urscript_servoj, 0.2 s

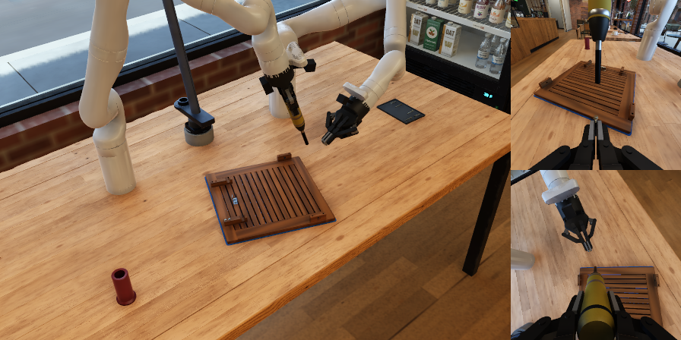R joints 30 22 -15 89 -13 55 -152, 398 75 1040, 0 37 -93, 91 -39 -16, 33. L joints -64 72 -62 118 3 37 103, 399 227 864, -2 -87 -50, -100 0 4, 2. Camera 1337 -752 1770, -64 47 -61, 62 79 -4
servoj([0.5272, 0.3863, -0.2559, 1.5553, -0.2205, 0.9603, -2.6490]) # right
rq_move(157) # right
servoj([-1.1236, 1.2528, -1.0838, 2.0543, 0.0565, 0.6523, 1.8037]) # left
rq_move(250) # left

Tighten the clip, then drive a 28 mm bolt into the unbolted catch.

servoj([0.5432, 0.4235, -0.2690, 1.5201, -0.2549, 0.9164, -2.6463]) # right
rq_move(186) # right
servoj([-1.1241, 1.2539, -1.0840, 2.0543, 0.0565, 0.6524, 1.8042]) # left
rq_move(255) # left
